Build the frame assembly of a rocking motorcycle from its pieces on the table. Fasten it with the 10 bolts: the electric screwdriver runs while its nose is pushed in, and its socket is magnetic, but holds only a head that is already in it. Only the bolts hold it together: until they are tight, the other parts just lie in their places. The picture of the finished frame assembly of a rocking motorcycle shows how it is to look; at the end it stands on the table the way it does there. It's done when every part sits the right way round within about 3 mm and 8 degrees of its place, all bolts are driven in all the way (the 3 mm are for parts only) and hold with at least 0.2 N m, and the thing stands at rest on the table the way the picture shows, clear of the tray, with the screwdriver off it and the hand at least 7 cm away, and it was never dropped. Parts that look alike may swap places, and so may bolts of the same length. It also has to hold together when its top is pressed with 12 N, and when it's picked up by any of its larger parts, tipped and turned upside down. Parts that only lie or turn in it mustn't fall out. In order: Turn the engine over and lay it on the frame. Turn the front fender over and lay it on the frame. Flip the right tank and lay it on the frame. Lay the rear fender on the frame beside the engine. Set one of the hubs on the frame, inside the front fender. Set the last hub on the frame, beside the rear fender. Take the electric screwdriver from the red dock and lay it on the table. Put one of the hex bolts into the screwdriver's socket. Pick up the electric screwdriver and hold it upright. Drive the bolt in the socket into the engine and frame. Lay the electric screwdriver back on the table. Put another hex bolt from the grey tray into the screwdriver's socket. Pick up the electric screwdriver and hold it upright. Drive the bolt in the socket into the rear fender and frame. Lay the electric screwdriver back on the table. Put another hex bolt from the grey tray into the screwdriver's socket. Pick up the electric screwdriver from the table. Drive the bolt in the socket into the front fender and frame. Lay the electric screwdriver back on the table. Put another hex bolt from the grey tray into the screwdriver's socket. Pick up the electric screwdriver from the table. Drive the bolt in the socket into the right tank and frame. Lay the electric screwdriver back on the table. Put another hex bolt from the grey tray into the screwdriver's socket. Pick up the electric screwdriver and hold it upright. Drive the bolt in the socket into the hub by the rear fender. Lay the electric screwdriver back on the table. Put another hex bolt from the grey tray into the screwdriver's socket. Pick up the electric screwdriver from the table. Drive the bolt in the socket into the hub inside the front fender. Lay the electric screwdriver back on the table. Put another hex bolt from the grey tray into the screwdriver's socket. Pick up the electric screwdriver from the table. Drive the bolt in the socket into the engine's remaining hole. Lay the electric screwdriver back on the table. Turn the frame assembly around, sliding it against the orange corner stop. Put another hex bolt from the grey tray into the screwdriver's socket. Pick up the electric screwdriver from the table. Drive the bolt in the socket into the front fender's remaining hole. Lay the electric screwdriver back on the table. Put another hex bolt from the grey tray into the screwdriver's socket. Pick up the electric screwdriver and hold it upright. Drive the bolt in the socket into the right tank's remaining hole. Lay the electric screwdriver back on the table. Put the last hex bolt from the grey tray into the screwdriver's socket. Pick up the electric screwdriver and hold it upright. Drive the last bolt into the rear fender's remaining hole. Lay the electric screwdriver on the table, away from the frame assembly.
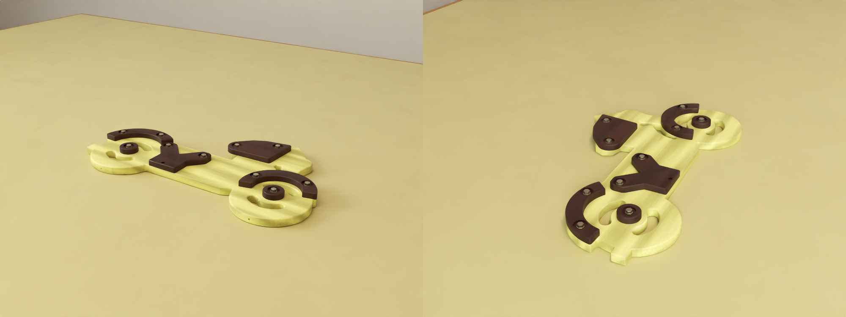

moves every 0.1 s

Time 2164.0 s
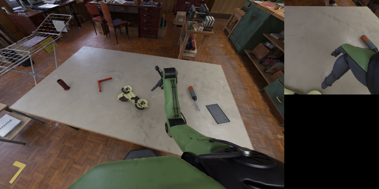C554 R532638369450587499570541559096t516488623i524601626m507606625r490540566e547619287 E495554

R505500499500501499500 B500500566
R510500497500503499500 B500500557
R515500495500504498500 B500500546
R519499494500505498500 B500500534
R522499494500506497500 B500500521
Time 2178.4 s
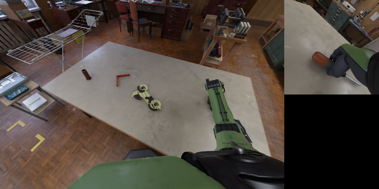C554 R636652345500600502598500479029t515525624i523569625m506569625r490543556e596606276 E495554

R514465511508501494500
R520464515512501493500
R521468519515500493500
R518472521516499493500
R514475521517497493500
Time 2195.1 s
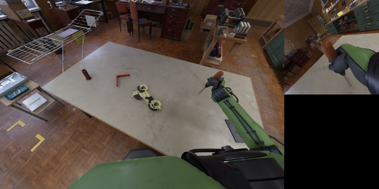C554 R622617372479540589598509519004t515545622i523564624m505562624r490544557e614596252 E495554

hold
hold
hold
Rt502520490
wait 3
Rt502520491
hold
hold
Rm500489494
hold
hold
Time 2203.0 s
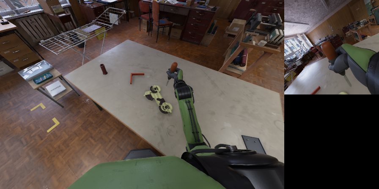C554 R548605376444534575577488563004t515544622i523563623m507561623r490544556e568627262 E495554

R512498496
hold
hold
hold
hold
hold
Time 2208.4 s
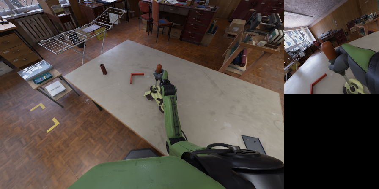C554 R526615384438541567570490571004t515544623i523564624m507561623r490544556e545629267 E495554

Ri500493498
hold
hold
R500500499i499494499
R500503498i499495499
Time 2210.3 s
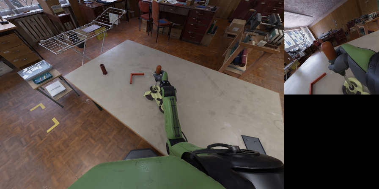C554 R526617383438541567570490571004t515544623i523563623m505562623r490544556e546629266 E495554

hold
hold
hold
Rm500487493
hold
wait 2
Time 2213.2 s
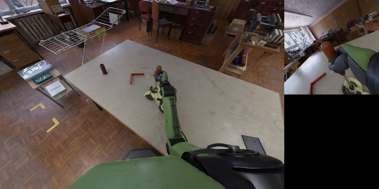C554 R526618383438541567570490571004t515544623i524564624m507561623r490544556e546629266 E495554

hold
hold
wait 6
R500499500m498487492
hold
hold
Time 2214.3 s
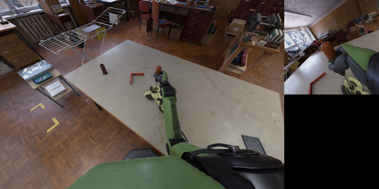C554 R526618383438541567570490571004t515544623i524564624m505561623r490544556e546629266 E495554

Rm500487493
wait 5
Ri499493498
hold
hold
Ri499494499
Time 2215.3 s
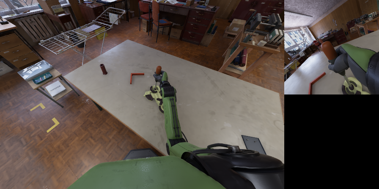C554 R526618383438541567570490571003t516544623i524563623m506561623r490544556e546629266 E495554

hold
hold
Rt502518492i499493498
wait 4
R500499500
R500500502
R500500502m499487492
R500501501
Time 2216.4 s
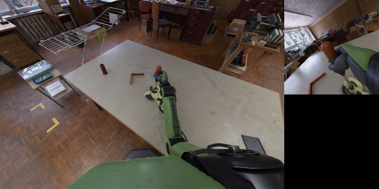C554 R526619384438541567570490571003t516544623i524563623m506561623r490544556e546629266 E495554

hold
hold
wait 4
Rt501518493
hold
Rt501518492
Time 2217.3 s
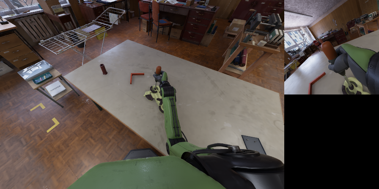C554 R526619384438541567570490571003t515544623i524563623m506561623r490544556e546629266 E495554

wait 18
R500499499
hold
R500500499
R500501499
R500501499
R500501499
hold
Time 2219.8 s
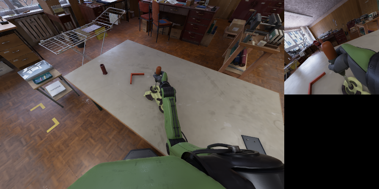C554 R526619384438541567570489571003t515544623i524563623m506561623r490544556e546629266 E495554

Rt500518493
hold
hold
Rt501518492i499494499
hold
hold
hold
hold
Ri499493498
hold
hold
hold
Rt500517493
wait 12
R500499500
R500498500
hold
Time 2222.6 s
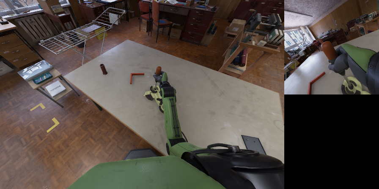C554 R526619384438542567570490571003t515544623i523563623m506561623r490544556e546629266 E495554

R501498500t500518492
hold
R500499499
R500500500
R500500500
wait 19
Ri500494499
hold
hold
hold
hold
hold
R500501500
R500502500
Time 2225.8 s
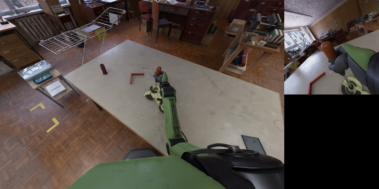C554 R526620384438541567570490571004t515544623i524564624m506561623r490544556e546630266 E495554

R500503500
R500504500
R500505500
hold
hold
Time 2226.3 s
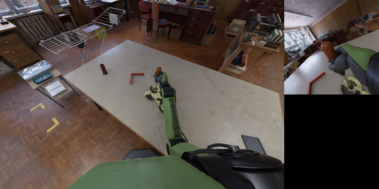C554 R526620384438541567570489571003t515544623i524564624m506561623r490544556e546630266 E495554

hold
Rt500517493
hold
hold
hold
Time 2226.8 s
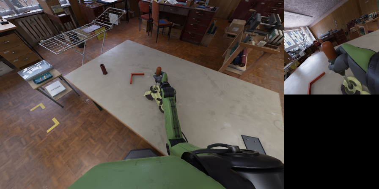C554 R526620384438541567570489571004t515544623i524564624m506561623r490544556e546630266 E495554

hold
Ri499493498
hold
hold
Ri499494499
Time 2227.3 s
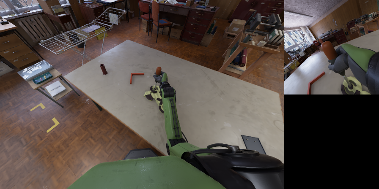C554 R526620384438541567570489571003t515544623i524563623m506561623r490544556e546630266 E495554

hold
hold
Ri499493498
hold
hold
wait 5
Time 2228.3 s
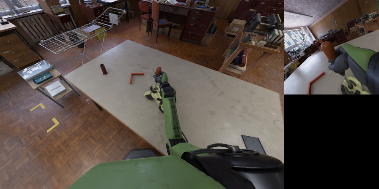C554 R526620384438541567570489571003t515544623i524563623m506561623r490544556e546630266 E495554

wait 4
R500504500
R500506500
R500507500
R500508500
R500508500
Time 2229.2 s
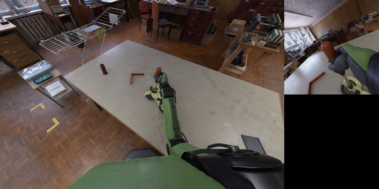C554 R526621384438541567570489571003t515544623i524563623m506561623r490544556e546630266 E495554

R500508501
R500509501
R500510500
Rt499518492
R499510500
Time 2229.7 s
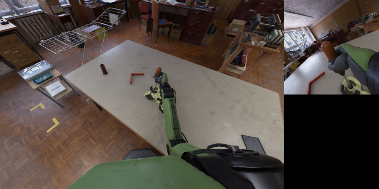C554 R527621384438541567569488571003t516544623i524563623m506561623r490544556e546630266 E495554

R499511501
hold
Rt499517493
R500511501
hold
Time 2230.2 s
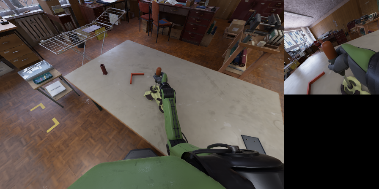C554 R527621384438541567569488571003t516544623i524564623m506561623r490544556e546630266 E495554

hold
hold
R499511500
hold
Rt498517492
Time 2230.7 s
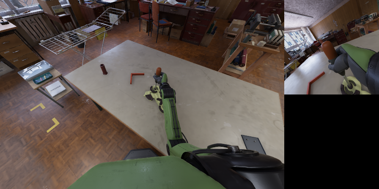C554 R527622384438541567569488571003t516544623i524564623m506561623r490544556e546630266 E495554

R500511501
hold
Rt498517493
R499511500
hold
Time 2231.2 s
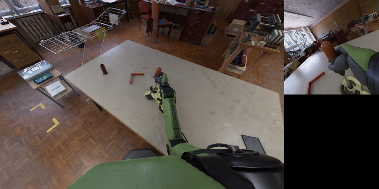C554 R527622384438541567569488571003t516544623i524563623m506561623r490544556e546630266 E495554

hold
R500512501
hold
hold
hold
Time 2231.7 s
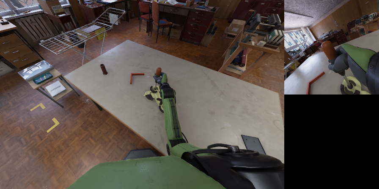C554 R527622384438541567569488571003t515544623i524564623m506560623r490544557e546630266 E495554

hold
hold
hold
hold
hold
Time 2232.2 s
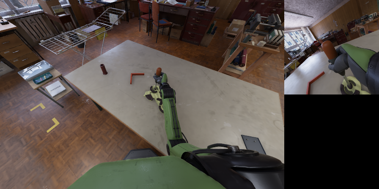C554 R527622384438541567569488571002t515544623i524563623m506560622r490544556e546630266 E495554

R499512500
hold
hold
hold
hold
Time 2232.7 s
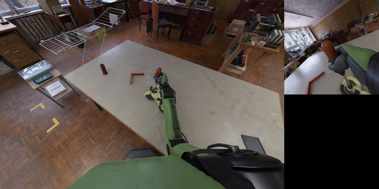C554 R527622384438541567569488571002t515544623i524563623m506560622r490544556e546630266 E495554

hold
hold
hold
hold
hold
hold
hold
hold
hold
R499512501
hold
hold
hold
Rm499489493
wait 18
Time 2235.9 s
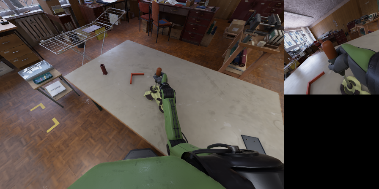C554 R527622384438541567569488571002t515544623i524563623m506560622r490544556e546630266 E495554

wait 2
R499511501498500501500
R498510502497500500500
R498508503496500500500
R498507503496500500500
R497506504497499499500
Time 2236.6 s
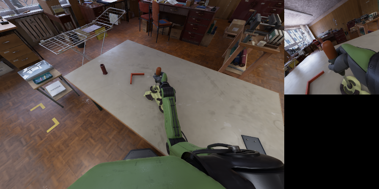C554 R526622385439544566569489572002t515544623i524563623m506560623r490544556e546629267 E495554

R495506504497499498500
R494506504496498497500
R493506504496498496500
R493507505496498496500
R493507505495498496500
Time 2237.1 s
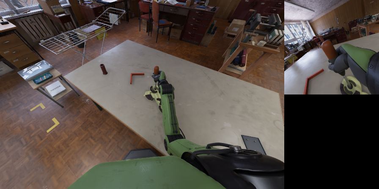C554 R524623387440552561566488574002t515544623i524563623m506560623r490544556e544628271 E495554

R493507504495497496500
R493507504495497495500
R493507504495497496500
R493507504496497496500
R493507504496497496500
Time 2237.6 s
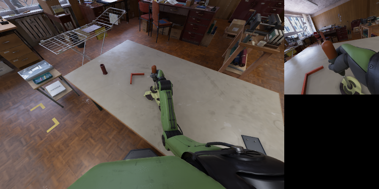C554 R521623388442560555561488578002t515544623i524563623m506560622r490544556e541626275 E495554

R493508504495497496500
R493508504495497496500
R493508504495497496500
R493507504495497496500
R494507503495497497500
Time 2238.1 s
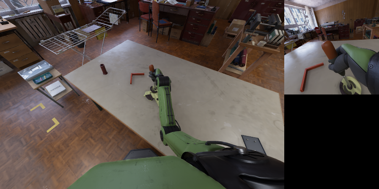C554 R518625391444569546555490583002t515544623i524563623m506560622r490544556e539624280 E495554

R494508503495497497500
R493508503495497497500
R494508503495497497500t499518492
R495507502496497497500
R495507502496497497500
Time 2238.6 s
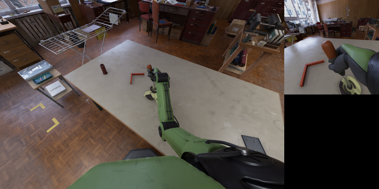C554 R516626392447576538550493586002t515545622i524563623m506560622r490544556e537621285 E495554

R495507502496497498500i498493498
R495502501497498499500
R497496500m500490494
R496490501
R495485503
